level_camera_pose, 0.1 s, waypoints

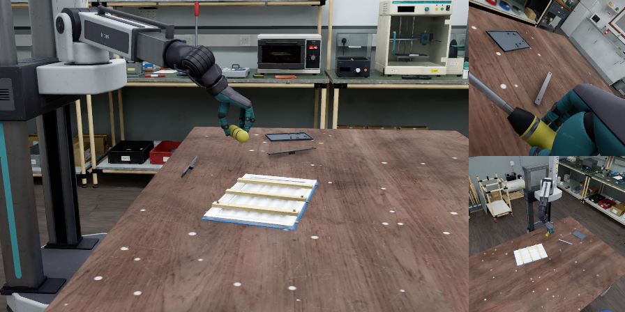R 4 311 1441, 1 100 1, 93 -1 37, 28, tips 16 24 122, 21 66 123, 4 66 123, -12 65 120, -28 62 108. Base. Camera 1165, 0 26 97, 100 0 0
R501578610501600501593499537028t500500500i500500500m500500500r500500500l500500500 B500500500

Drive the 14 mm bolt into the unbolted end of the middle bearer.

R501578610500600501593500537013t502538483i499476493m501487495r500495499l501499500 B549456500
